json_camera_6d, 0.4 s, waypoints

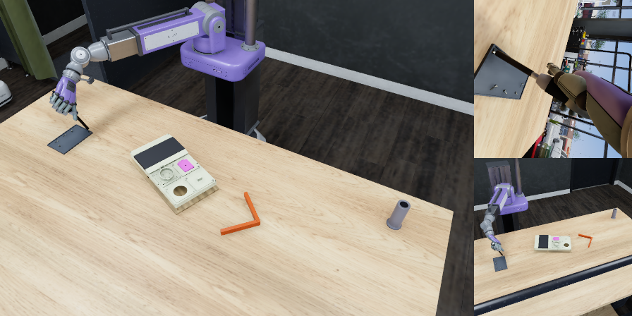R -688 -174 1426, -72 67 19, 44 65 -62, 0, tips 65 96 79, 22 47 88, 5 38 83, -11 36 79, -28 40 74. Base. Camera 1021, 1 -71 -71
{"arm": {"position": [-0.688, -0.174, 1.426], "rotation": [0.536, 0.358, 0.764, 0.444, 0.651, -0.616], "gripper": 0.000, "thumb": [0.065, 0.096, 0.079], "index": [0.022, 0.047, 0.088], "middle": [0.005, 0.038, 0.083], "ring": [-0.011, 0.036, 0.079], "little": [-0.028, 0.040, 0.074]}, "base": [0.000, 0.000, 0.000]}

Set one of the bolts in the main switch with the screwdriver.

{"arm": {"position": [-0.732, -0.155, 1.471], "rotation": [0.859, 0.214, 0.465, 0.211, 0.680, -0.702], "gripper": 0.000, "thumb": [0.064, 0.096, 0.080], "index": [0.022, 0.045, 0.085], "middle": [0.005, 0.037, 0.078], "ring": [-0.011, 0.036, 0.076], "little": [-0.028, 0.040, 0.073]}, "base": [0.000, 0.000, 0.000]}
